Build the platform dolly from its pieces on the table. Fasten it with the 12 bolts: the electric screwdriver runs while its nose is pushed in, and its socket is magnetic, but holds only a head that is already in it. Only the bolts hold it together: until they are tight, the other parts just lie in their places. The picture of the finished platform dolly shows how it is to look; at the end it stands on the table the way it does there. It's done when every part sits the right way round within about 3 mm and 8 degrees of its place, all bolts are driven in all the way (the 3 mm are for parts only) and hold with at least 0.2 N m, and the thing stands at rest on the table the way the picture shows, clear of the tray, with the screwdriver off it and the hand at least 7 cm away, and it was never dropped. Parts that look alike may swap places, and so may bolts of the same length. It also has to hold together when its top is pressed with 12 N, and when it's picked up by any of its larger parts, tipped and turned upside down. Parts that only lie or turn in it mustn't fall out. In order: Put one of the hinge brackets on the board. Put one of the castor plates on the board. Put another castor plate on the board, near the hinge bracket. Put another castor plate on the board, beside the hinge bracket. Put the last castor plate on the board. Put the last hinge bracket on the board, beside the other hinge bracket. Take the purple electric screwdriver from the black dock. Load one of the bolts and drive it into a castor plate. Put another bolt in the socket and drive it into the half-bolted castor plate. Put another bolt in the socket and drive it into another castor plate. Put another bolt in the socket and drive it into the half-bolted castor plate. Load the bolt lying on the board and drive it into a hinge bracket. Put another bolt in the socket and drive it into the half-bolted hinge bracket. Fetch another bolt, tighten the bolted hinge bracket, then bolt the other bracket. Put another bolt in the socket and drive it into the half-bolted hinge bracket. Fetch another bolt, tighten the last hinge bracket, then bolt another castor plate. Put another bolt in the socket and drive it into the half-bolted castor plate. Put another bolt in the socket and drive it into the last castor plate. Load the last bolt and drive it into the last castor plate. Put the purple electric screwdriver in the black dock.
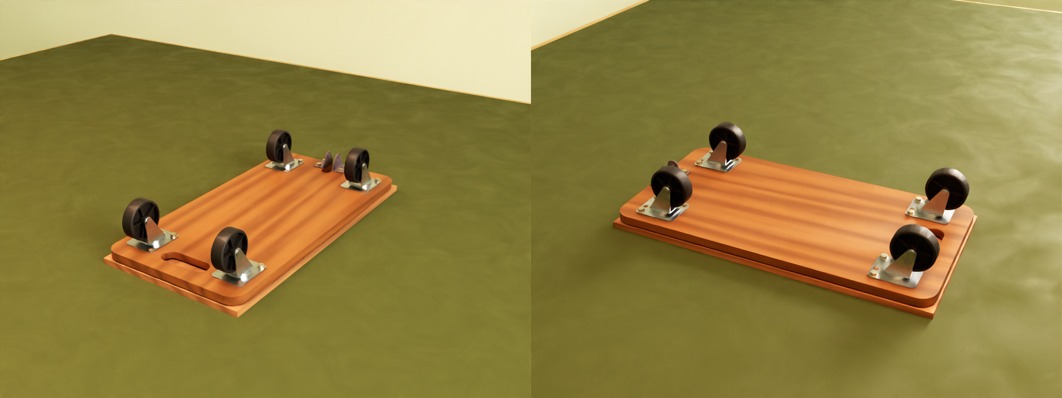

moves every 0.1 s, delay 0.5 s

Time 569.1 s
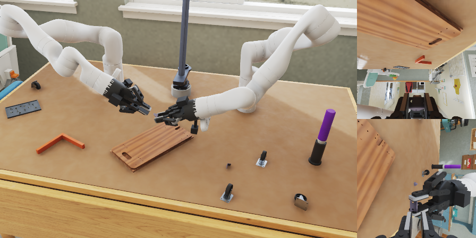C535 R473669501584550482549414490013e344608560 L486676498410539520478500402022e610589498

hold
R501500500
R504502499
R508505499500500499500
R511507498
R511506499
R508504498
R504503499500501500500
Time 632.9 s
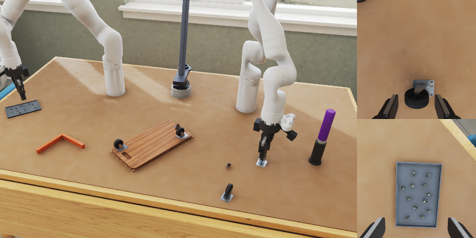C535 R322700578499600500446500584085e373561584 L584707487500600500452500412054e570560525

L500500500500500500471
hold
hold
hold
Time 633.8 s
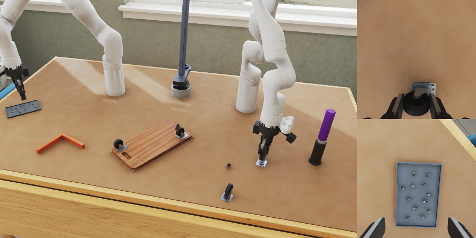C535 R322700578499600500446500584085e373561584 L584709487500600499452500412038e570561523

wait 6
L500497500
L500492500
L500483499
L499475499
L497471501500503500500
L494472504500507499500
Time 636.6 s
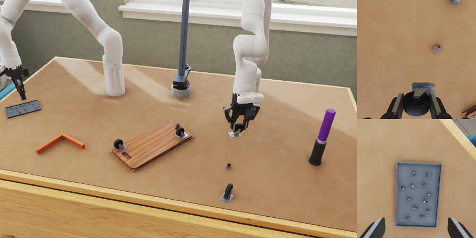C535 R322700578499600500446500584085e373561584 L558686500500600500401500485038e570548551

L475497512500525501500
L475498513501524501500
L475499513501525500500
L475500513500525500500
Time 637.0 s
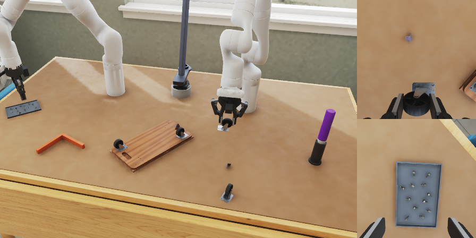C535 R322700578499600500446500584085e373561584 L547684506500600499403500522038e569547555

L475500512500525500500
L475501513500525500500
L476501513500525500500
L476501514500525501500
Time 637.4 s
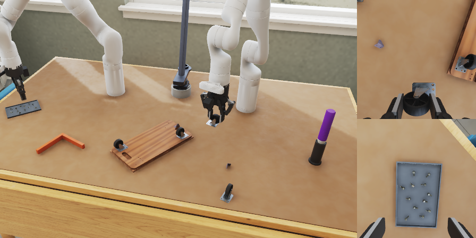C535 R322700578499600500446500584085e373561584 L537683512499600499417500556038e568547556

L476501513500524501500
L476502513500525500500
L475502513500525500500
L476503513500525500500
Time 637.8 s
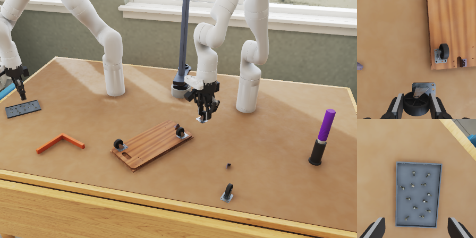C535 R322700578499600500446500584085e373561584 L526683518500600500444500583038e566547555

L475504512500525500500
L476505512500525500500
L475504513500525501500
L476506514500525500500
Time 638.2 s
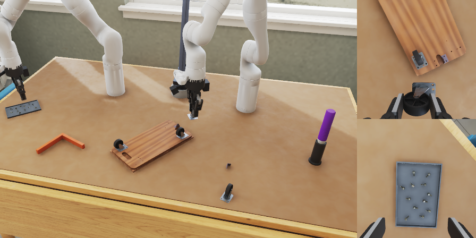C535 R322700578499600500446500584085e373561584 L516684523499600500478500597038e562548553

L476507513500524500500
L476508513501525500500
L476509512500524500500
L477511512500523500500
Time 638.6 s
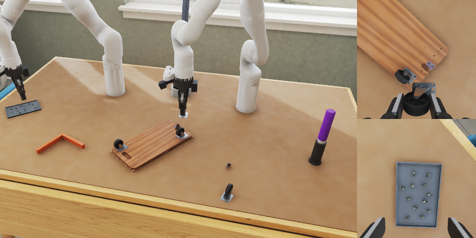C535 R322700578499600500446500584085e373561584 L504686530500600500519500598038e556551549

L481514510500519501500
L487518507500513501500
L493522504500508500500
L497523501
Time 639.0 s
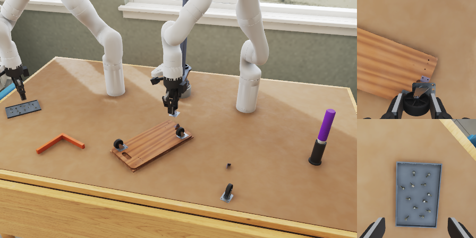C535 R322700578499600500446500584085e373561584 L495689535500600500550500587038e550554546

L500520500
L500513500500500501500
L500507500
hold
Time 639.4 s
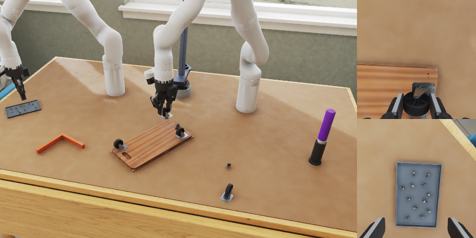C535 R322700578499600500446500584085e373561584 L487695539500600500572500570038e542559542

hold
hold
hold
hold
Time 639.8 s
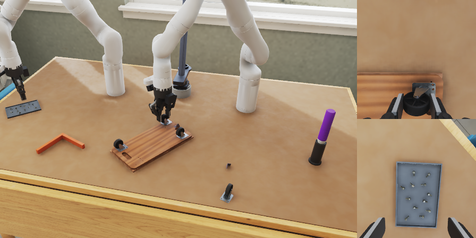C535 R322700578499600500446500584085e373561584 L487703540500600500574500567038e537563539

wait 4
L500502500
L500503500
L501505500
L500504500500500501500
L501504500
L500503499
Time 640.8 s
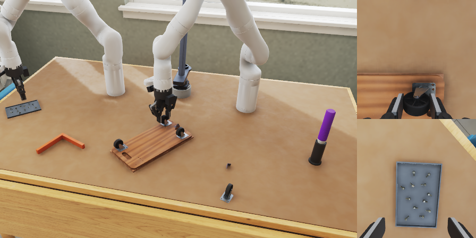C535 R322700578499600500446500584085e373561584 L487704539500600500574500567038e537563539

L500503499
hold
hold
hold
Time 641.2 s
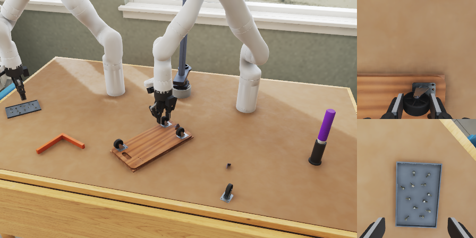C535 R322700578499600500446500584085e373561584 L487705539499600500574500567038e536564539

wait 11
L500504499500500500516
hold
hold
hold
hold
L500497501
L500495500
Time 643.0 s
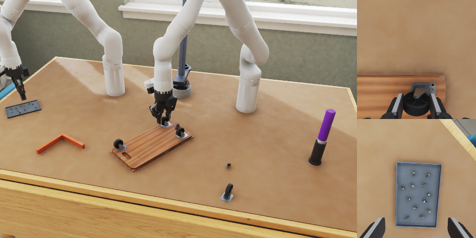C535 R322700578499600500446500584085e373561584 L487706539499600500574500567038e536564539

L500492500
L500490500
L500488500
L500488500
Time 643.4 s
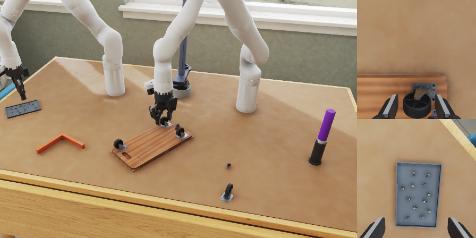C535 R322700578499600500446500584085e373561584 L487707539499600500574500567054e535565538

L501485498e510492505
L503481494
L509482485501499500500
L516486477501498500500
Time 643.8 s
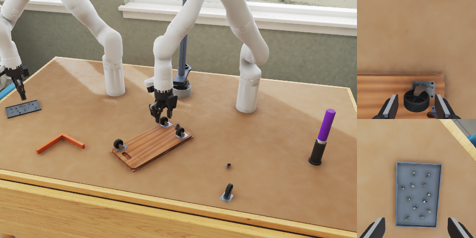C535 R322700578499600500446500584085e373561584 L487703539499600500574501567054e537563539

L522493466500497500500
L525498460500497500500
L527501456500496500500
L528501456500496500500
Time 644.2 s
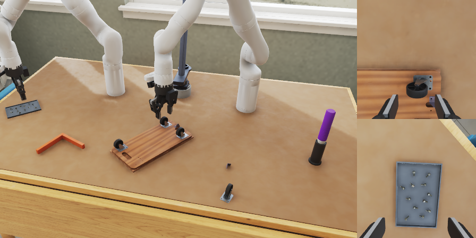C535 R322700578499600500446500584085e373561584 L487697538499600500574501567054e541560541

L528501455500496499500
L527501455500496499500
L527501456500496500500
L527502456500496500500
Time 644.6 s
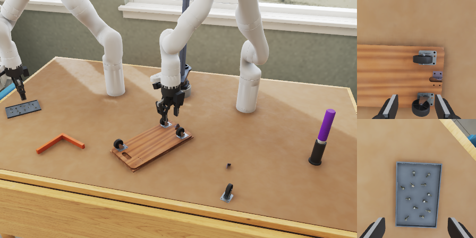C535 R322700578499600500446500584085e373561584 L496693525499600500572501570054e551558537

L527501455500496500500
L527501455500496500500
L528501456500496499500
L527501456500497499500
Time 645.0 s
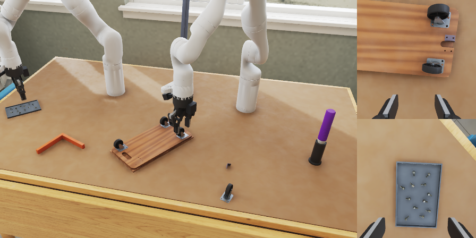C535 R322700578499600500446500584085e373561584 L507693506499600500567500574054e559559529

L527501455499497500500
L528502455499496500500
L528502455500496500500
L529501455500496500500
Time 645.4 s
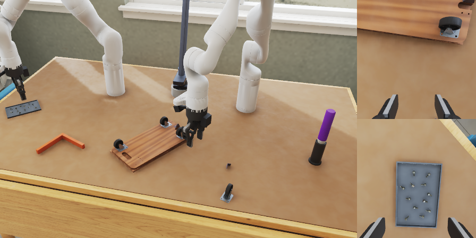C535 R322700578499600500446500584085e373561584 L519694487499600501563500578054e567563522

L527501458500497500500
L523501463499497499500
L517502472499497499500
L511501482
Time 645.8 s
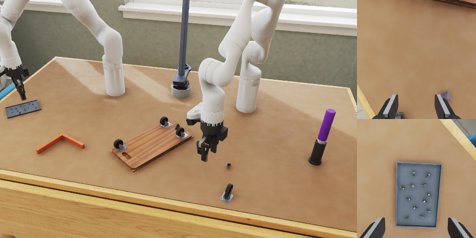C535 R322700578499600500446500584085e373561584 L531694468499600500559500581054e573568514

L506501491
hold
L500500500500500500500
hold
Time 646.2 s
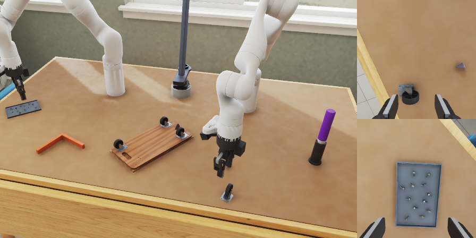C535 R322700578499600500446500584085e373561584 L542695450500600500555500583054e579575506

hold
hold
hold
hold
